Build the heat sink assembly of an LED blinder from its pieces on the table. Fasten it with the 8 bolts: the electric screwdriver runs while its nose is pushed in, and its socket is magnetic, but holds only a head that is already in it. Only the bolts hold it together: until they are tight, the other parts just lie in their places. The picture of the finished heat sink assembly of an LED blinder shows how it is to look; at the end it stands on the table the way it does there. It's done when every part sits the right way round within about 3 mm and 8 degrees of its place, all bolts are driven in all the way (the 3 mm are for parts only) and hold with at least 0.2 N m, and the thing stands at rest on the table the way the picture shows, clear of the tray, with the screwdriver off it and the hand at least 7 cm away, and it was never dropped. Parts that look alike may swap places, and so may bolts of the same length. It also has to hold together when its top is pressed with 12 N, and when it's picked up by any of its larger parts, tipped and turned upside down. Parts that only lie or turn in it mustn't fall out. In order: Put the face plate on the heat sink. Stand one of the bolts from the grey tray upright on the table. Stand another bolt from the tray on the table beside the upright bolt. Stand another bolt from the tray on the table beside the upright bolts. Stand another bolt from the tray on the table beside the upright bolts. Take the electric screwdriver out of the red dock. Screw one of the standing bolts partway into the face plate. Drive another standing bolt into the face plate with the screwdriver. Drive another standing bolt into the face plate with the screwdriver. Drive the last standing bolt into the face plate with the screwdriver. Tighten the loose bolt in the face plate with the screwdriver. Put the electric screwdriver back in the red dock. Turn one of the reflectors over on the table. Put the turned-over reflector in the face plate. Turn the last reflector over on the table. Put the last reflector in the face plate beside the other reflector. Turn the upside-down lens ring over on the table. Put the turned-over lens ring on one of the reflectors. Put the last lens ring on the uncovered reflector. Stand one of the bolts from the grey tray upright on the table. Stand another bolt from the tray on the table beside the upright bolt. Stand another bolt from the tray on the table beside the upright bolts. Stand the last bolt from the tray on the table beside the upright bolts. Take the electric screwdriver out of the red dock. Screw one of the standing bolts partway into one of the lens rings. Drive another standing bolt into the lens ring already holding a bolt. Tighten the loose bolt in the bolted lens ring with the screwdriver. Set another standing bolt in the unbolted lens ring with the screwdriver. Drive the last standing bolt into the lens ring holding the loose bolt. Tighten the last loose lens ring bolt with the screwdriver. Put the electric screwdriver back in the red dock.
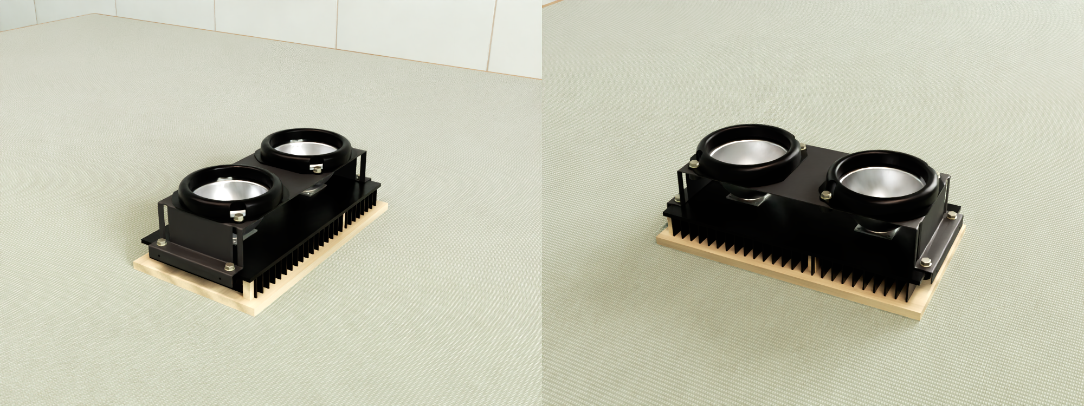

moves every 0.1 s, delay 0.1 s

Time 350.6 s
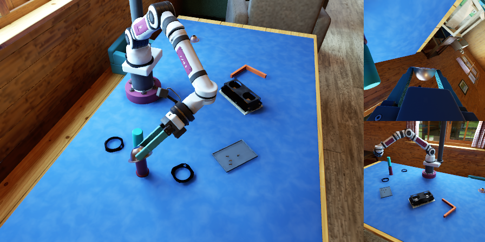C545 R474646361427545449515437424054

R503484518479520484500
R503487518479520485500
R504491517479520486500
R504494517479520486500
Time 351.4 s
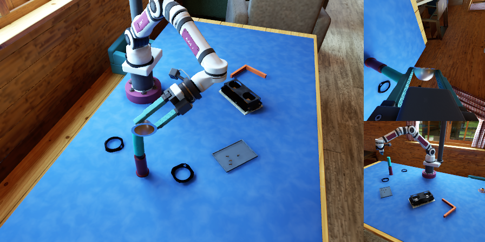C545 R477638376422549462453413484054

R503503517479521489500
R503505518479521489500
R504507518478521490500
R504510518478521491500
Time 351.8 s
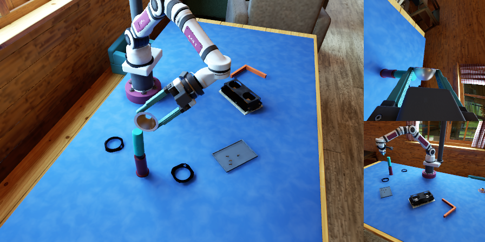C545 R479640383420551470441423526054

R504514518478521492500
R503518518478521493500
R504522517478521493500
R504526517478521493500
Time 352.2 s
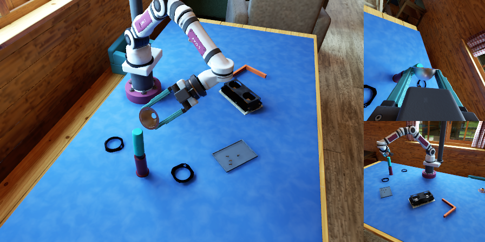C545 R481646391417552478448445565054

R504530518478521493500
R503534518478521494500
R504539517478520495500
R504541515480518496500
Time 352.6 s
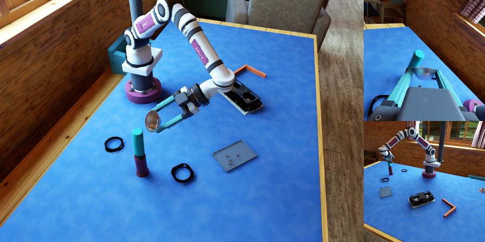C545 R482659398416553486469474591054

R503540513484516497500
R502538510488512497500
R501535507491508498500
R500530504
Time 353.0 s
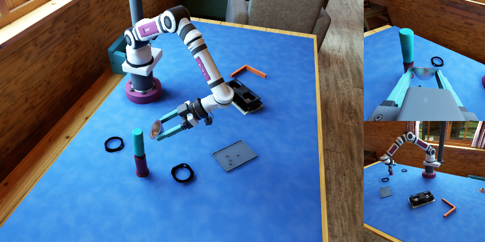C545 R483676403415553492488496599054

R500526502499501499500
R500524501
R499523500500500499500
R499523500
